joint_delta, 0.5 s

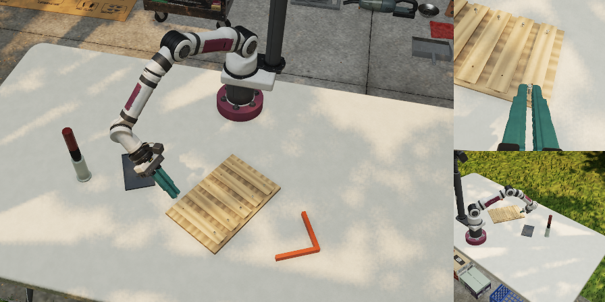R joints 31 58 75 24 79 25, 477 -99 75, 22 65 -73, 96 -28 4, 6. Camera 1215 227 1241, -62 -14 -77, -23 97 1

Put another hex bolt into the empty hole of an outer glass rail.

R509578464581554476494
